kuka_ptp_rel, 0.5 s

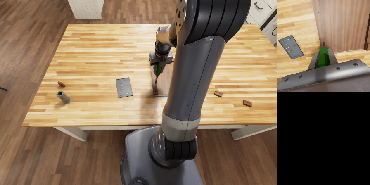R joints 11 29 97 0 54 -8, 459 -76 911, -1 1 -100, -6 -100 -1, 30. Torso joints 470. Base. Camera 8 139 1480, 50 -11 -86, -22 -98 0

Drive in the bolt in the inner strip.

PTP_REL {A1 9.59, A2 -0.89, A3 -2.06, A4 -0.04, A5 2.95, A6 -9.57}
GRIP(0.0)
